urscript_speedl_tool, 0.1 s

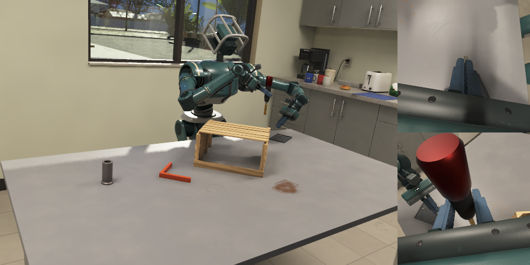R 393 290 1833, 87 49 -8, -10 0 -100, 29. L 499 489 1965, -61 74 -27, -40 0 92, 2. Base. Camera 589, 2 28 96, 100 -8 0

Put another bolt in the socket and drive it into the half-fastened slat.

speedl(in_tool([0.000, 0.000, 0.000, 0.00, 0.00, 0.00]), a=5) # right
rq_move(255) # right
speedl(in_tool([0.160, -0.081, 0.109, 0.35, 0.97, -0.24]), a=5) # left
rq_move(255) # left
set_base([0.000, 0.000, 0.00])
